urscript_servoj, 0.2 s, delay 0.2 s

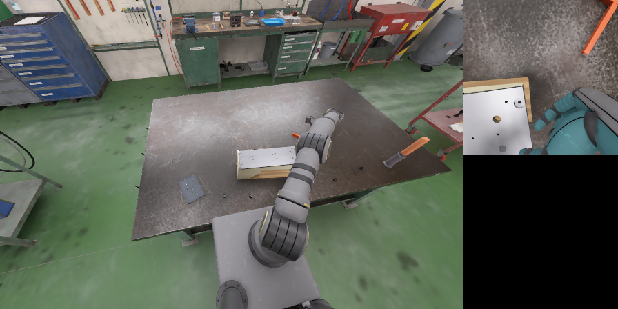R joints 36 68 -23 45 26 93 7, 407 -294 919, -42 76 -50, 24 -44 -87, 15, tips 13 20 105, 13 59 105, 5 36 62. Torso joints 587. Base. Camera 12 143 1551, 58 -12 -81, -20 -98 0
servoj([0.6349, 1.1844, -0.4027, 0.7820, 0.4494, 1.6266, 0.1274])
rq_move(206)
set_thumb([0.013, 0.020, 0.105])
set_index([0.013, 0.059, 0.105])
set_middle([0.005, 0.036, 0.062])
set_torso([0.587])
set_base([0.000, 0.000, 0.0000])

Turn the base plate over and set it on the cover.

servoj([0.6080, 1.1469, -0.4021, 0.8502, 0.4476, 1.5989, 0.1289])
set_thumb([0.013, 0.019, 0.104])
set_middle([0.005, 0.037, 0.062])
